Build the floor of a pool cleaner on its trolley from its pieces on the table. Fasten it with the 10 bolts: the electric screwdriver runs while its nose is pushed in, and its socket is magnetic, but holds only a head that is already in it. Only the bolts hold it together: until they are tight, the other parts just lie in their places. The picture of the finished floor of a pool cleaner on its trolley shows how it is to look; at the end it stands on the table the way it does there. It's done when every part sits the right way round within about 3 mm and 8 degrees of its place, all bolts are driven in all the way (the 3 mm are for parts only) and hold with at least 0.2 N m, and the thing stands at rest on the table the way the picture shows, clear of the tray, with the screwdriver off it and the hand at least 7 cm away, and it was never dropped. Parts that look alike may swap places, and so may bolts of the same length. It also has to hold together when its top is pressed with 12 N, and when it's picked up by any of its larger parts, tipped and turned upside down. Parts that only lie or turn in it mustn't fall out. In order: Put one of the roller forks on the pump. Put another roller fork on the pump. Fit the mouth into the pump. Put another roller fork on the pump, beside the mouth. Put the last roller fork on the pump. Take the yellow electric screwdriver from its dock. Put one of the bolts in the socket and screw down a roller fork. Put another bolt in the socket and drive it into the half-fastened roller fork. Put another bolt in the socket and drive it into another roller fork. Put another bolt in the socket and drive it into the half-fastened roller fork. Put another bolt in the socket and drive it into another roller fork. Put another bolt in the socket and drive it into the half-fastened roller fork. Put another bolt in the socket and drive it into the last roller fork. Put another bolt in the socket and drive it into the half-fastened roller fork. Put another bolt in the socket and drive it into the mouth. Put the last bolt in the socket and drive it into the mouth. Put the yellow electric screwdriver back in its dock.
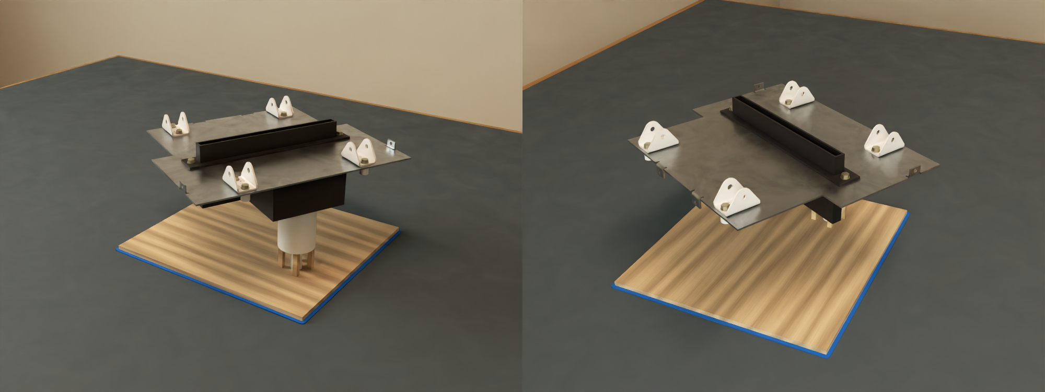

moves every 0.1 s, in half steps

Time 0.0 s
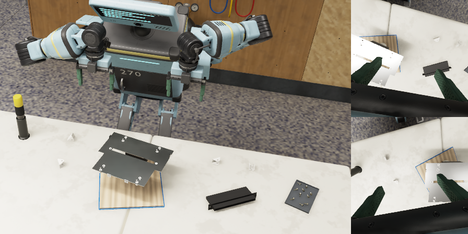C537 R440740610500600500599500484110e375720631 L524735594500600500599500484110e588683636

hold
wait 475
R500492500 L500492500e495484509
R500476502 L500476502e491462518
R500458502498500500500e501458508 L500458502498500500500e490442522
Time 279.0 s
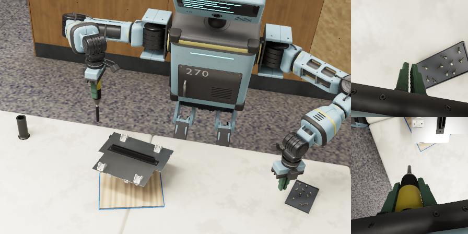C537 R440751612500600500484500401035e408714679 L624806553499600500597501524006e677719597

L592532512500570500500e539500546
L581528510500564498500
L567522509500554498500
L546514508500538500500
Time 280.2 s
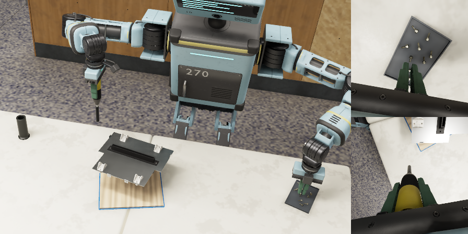C537 R440751612500600500484500401035e408714679 L643813556500600500597500475006e686720608

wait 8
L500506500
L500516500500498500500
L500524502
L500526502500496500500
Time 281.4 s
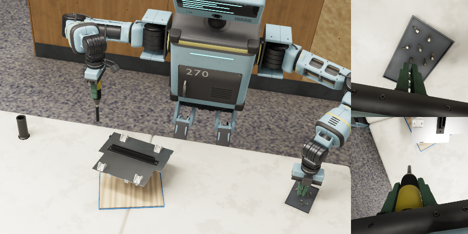C537 R440751612500600500484500401035e408714679 L643816556500600500597500476006e685721607

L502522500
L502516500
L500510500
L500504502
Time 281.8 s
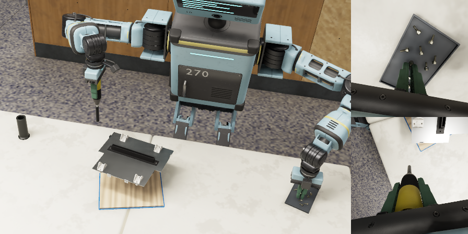C537 R440751612500600500484500401035e408714679 L643819556500600500597500477006e684723606

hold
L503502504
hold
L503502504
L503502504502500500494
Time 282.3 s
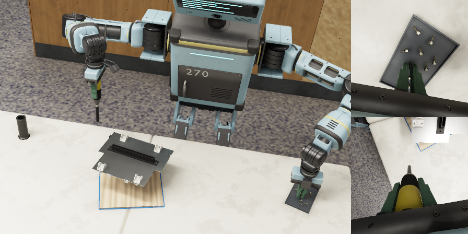C537 R440751612500600500484500401035e408714679 L643819556500600500597500477006e685722607

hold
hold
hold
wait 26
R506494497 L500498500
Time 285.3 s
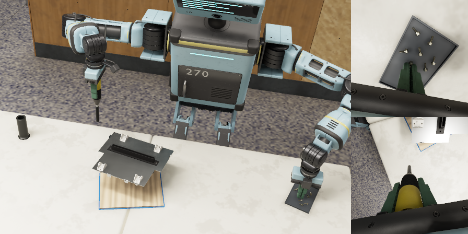C537 R440751612500600500484500401035e408714679 L644819557500600500597500477003e685722607

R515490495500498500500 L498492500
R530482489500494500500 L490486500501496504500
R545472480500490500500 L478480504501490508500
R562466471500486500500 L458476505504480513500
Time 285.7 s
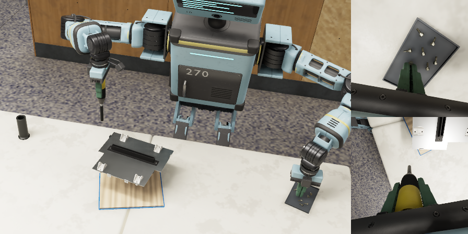C537 R446747609500600500488500401035e408713672 L641817557497600501598503480003e685722607

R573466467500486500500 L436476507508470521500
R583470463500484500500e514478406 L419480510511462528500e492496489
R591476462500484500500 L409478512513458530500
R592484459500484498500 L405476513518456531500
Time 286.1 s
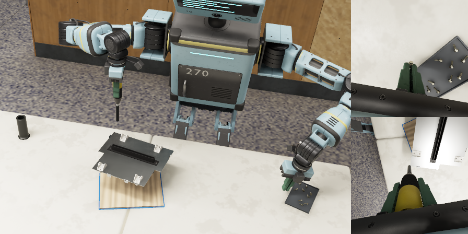C537 R461741602499600500498500400035e411709652 L627812559481598505598519504003e684721605

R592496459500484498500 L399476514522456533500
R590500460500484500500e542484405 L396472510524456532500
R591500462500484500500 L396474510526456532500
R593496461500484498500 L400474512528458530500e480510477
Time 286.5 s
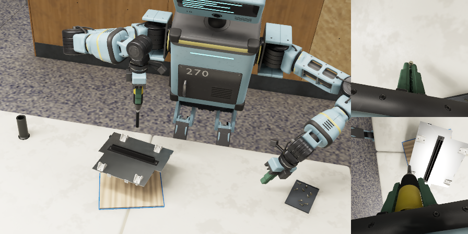C537 R483741592499600500512500401035e420706630 L602806562453588511581538544003e680724601

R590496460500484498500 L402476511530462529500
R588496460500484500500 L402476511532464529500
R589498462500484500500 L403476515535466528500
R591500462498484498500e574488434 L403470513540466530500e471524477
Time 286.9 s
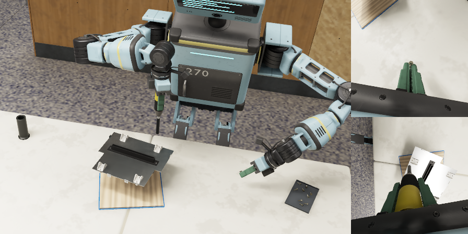C537 R503740583499600501524501403035e435704613 L581800564433573515556538574003e675728596

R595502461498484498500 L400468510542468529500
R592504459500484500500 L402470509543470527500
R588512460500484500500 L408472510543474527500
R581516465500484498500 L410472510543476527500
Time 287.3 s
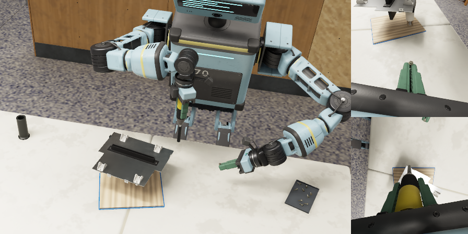C537 R523742575499600501536501407035e452703600 L560794566416551518531519593003e668735591

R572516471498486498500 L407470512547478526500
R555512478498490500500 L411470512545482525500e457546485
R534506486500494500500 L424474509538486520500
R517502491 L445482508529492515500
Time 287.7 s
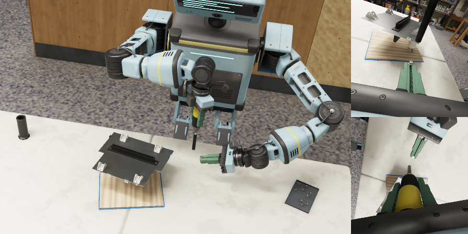C537 R536745570500600501543501410035e464704595 L541788569406530519517491598003e658745588

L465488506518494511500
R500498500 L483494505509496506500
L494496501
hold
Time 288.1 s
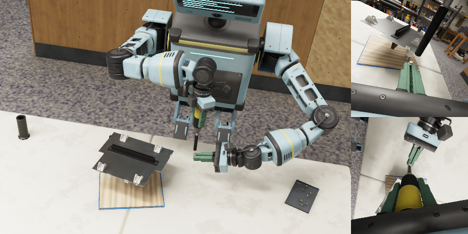C537 R536745569500600501543501410035e465704595 L536786569404523519515482597003e656749588

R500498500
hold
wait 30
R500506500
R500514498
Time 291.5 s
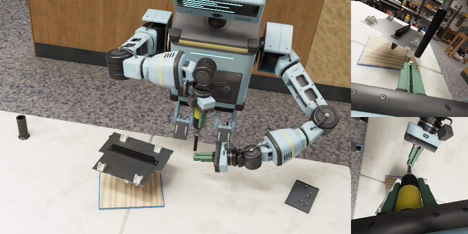C537 R536746569500600501543501410035e465705595 L536786569404523519515483597003e656749588

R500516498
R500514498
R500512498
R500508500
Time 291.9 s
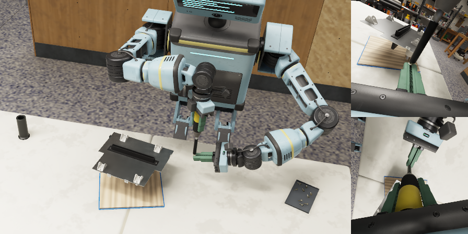C537 R536750569500600501543501410035e465707594 L536786569405523519515483597003e656749588

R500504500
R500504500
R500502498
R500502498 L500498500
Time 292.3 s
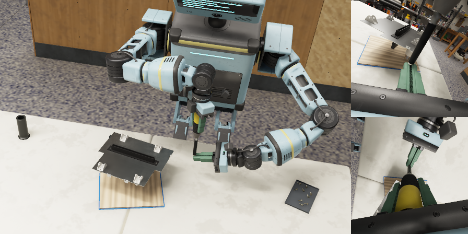C537 R536750568500600501543500410035e465707594 L536786569405523519515483597003e656749588

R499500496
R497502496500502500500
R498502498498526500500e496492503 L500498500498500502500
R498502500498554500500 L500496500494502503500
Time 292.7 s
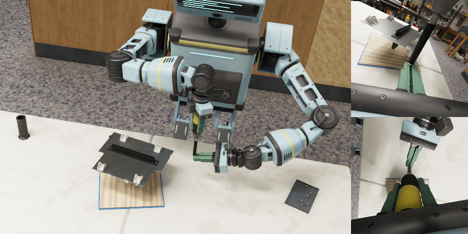C537 R536751568500600501530501405035e464707595 L536786569404523518515484598003e656749588

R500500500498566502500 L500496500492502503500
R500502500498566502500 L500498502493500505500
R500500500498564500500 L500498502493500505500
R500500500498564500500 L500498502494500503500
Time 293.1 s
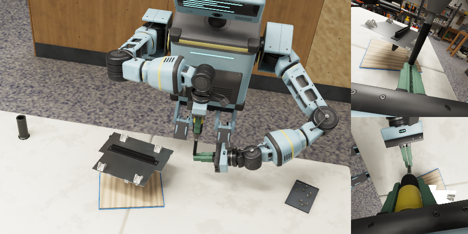C537 R536751568501600502481502402035e464706595 L536786569404521518516490598003e656750589

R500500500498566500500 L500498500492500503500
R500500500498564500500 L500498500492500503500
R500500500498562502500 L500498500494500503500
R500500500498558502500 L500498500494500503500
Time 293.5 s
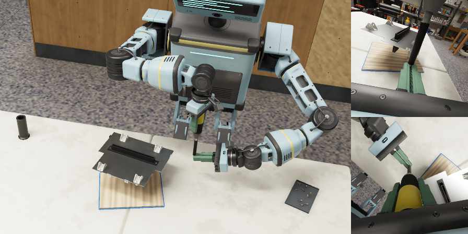C537 R536751568500600502438501422035e464705595 L536786569404521516516495599003e656751590

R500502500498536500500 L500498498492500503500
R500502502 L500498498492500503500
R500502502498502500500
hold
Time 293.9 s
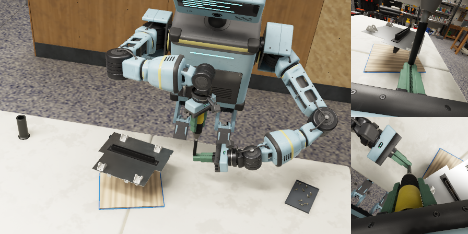C537 R536751569500600501430501429035e464705595 L536786569403520516516499599003e656752591

hold
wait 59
L500500500500500502514
L500500500500500502507
R500500498
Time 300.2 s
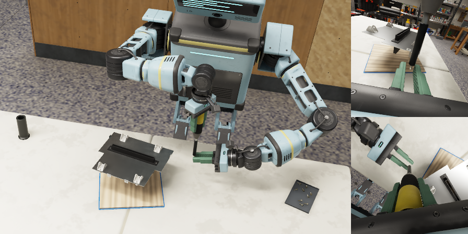C537 R536751569500600501430501429035e464705595 L536786569403520516516499599017e656753591

hold
hold
R500496500
R500490500
R498480498
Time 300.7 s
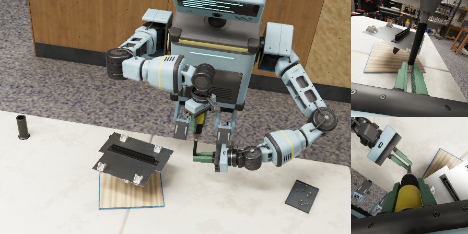C537 R536750569500600501430501429035e464705595 L536786569403519516516499599009e656753591

R489470498
R473466495 L502500500502500498500
R452464490e464478516 L510500500505500495500
R431468488 L526502499510500490500
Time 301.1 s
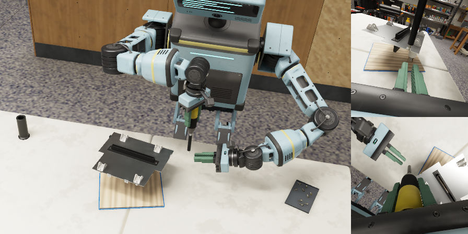C537 R528744567500600500430501429035e460701597 L538787569404521516516496599009e657752591

R418476486 L546506498519500482500
R416480484 L570506492528502473500
R414490485 L588512491536500465500e536420496
R410496483 L598510491540496460500
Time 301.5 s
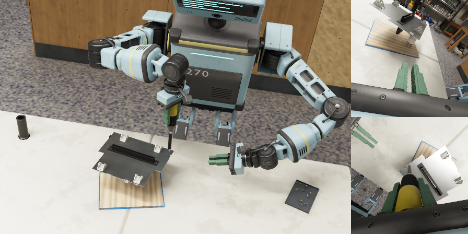C537 R510740564501600500430501428035e447701604 L554788567410537522511471595009e664740590

R405498482 L598510493537494459500
R404500485 L597510497535494459500
R406494484 L597506497535492459500
R412496485 L601506494535490457500e522440510
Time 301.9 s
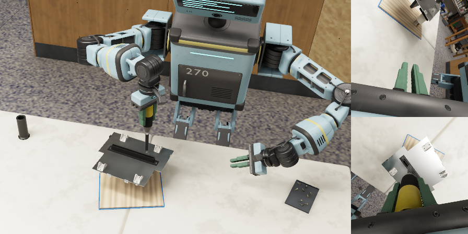C537 R489740560501600501430501429035e436703612 L575790566422555530493445583009e671726592

R414498483 L604508492532486454500
R409500482 L604510492530484452500
R407504482 L602512492528484454503
R408514484e473504529 L598512493527482455503
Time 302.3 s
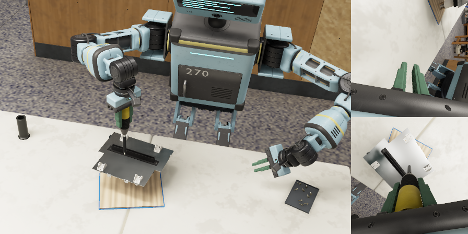C537 R471741557501600501430501429035e429705618 L594791565437570535467436569013e675716595

R416518484 L598512493524480453496e515488516
R431518488 L603512494522480451500
R450514491 L604516494518478452500e513498514
R466514494 L601528494516476451500
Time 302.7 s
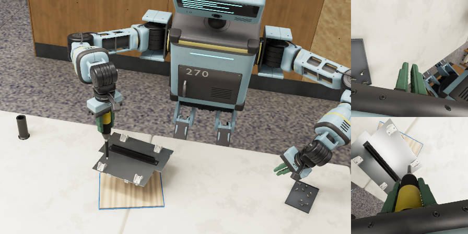C537 R455746554501600501430501429035e425706623 L619795563461583539432445548007e678714598

R481506495 L595538495514474451500e505512505
R491500497 L590542492512474451500
L588546493510474452500e495516495
L590546492506474452500e498520498
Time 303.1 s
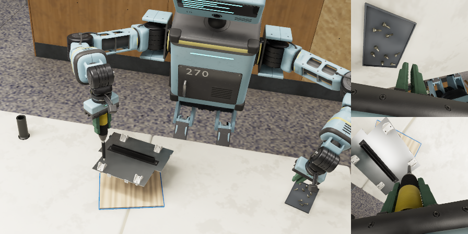C537 R453746553501600500430501429035e425707623 L636803562481589541411467530007e679716599

L586542495502474455500
L573536497501478459500
L554528496501484469500
L536518498498490480500
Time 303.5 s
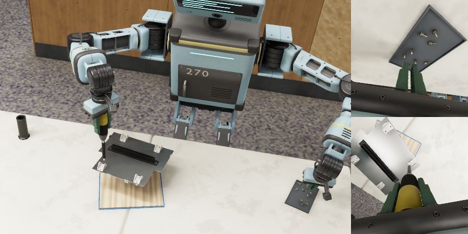C537 R453746553501600501430501429035e425707623 L653811561502591541401496513007e678719598

L520510498498494488500e500510502
hold
hold
L500500502
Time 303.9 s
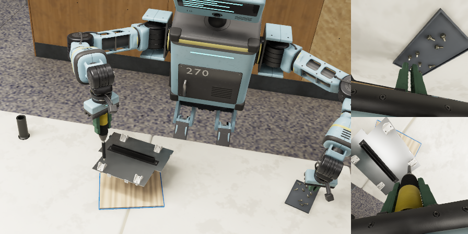C537 R453746554501600501430501429035e425706623 L655812561504591540401500511007e678720598

hold
hold
L500500500
hold
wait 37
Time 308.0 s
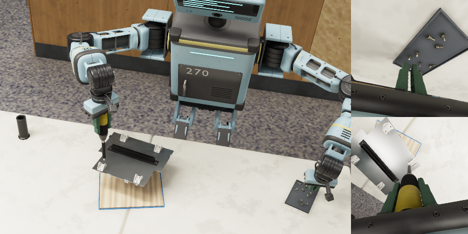C537 R453746553501600500430501429035e425706623 L655812561504591540401500511007e678720598

hold
hold
hold
hold
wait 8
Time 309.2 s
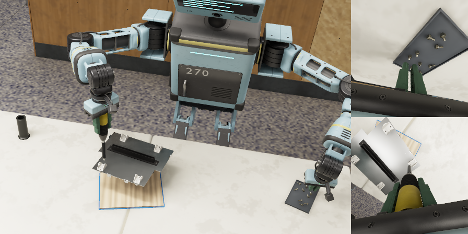C537 R453746553501600500430501429035e425706623 L655812561504591540401500511007e678720598

hold
hold
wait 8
R500502500 L500504502
R498512498 L503516508500502500500
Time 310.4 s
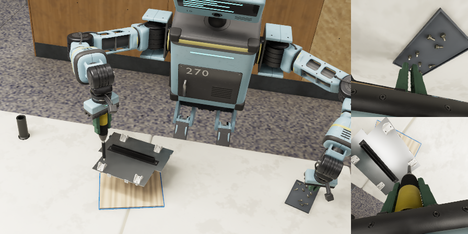C537 R453747553501600500430501429035e425706623 L655812561504591540401500511007e678720598

R498520498 L504524511
R500520498 L504524511500502500500
R502516500 L504518509500502500500
R500510500 L503512506
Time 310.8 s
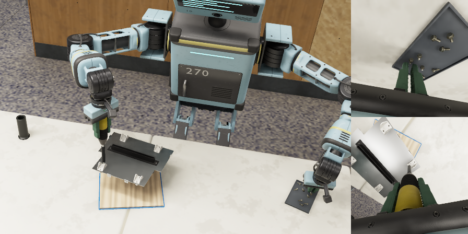C537 R453751553501600501430501429035e425708623 L656817563505591540401500513007e678722599

R500506500 L500508502494500501500
R498506500 L500506498482500503500
R500504502 L501504496472500503500
R500502500 L501504494468500504500
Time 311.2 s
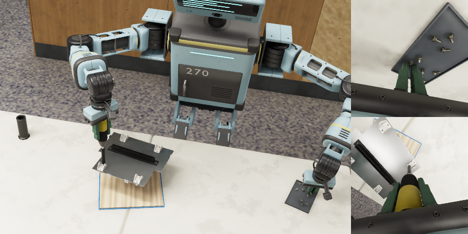C537 R453753553501600500430501429035e424709623 L656818563504596529401500513007e682721603

R500502500 L499504494464500504500
L497504496463500507500
L498502498468500506500
R500498500 L500502500480500503500
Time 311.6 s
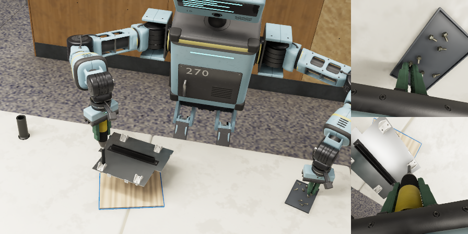C537 R453753553501600501430501429035e424709623 L656819562501600507401500513007e689720614

hold
L500502500498500500500
hold
L502500500500500500493
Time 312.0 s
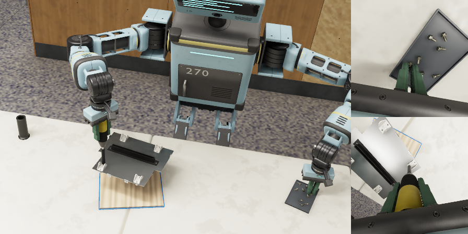C537 R453753553501600501430501429035e424709623 L655819562500600500401500513007e690720615

hold
hold
hold
hold
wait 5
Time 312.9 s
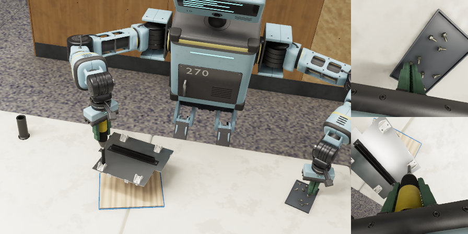C537 R453753553501600501430501429035e424709623 L656819562500600500401500513003e690720615

hold
hold
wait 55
R502504500 L498496500
R502510500 L494488501500502502500
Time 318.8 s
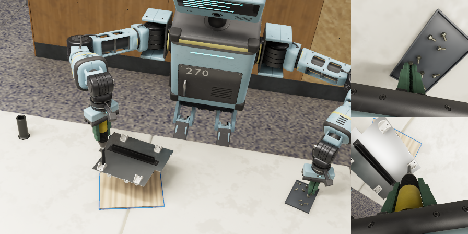C537 R453754553501600501430501429035e424709623 L656819562500600500401500513003e690720615

R500512500498500500500 L482480499501506506500
R500510500 L463476498500512512500
R500512498 L440476496502520520500
R500512498 L420478496503528526500
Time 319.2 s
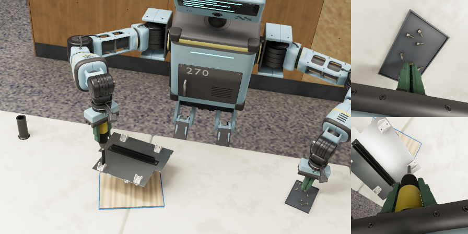C537 R453755553500600500430500429035e424710623 L646814562488599502404488525003e690720616

L408478498501530530500
R500510498 L404478499499530531500
L402478497498532533500
L400478495496532535500
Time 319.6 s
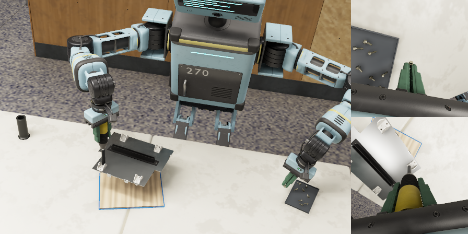C537 R453756553500600501430500429035e424710623 L627809561469595506415470544003e687721611

L400478495494532536500
R498510498 L398476498492530536500
L396478496488530537500
L396480496486528537500e474518468
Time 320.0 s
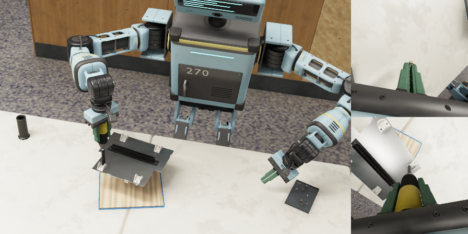C537 R453756553500600501430501429035e424710623 L602804561444582510442453566003e683724604

L395480494486526537500
R500510498 L395478494484526537500
L397476494482526538500
R500510500 L399474493480524538500
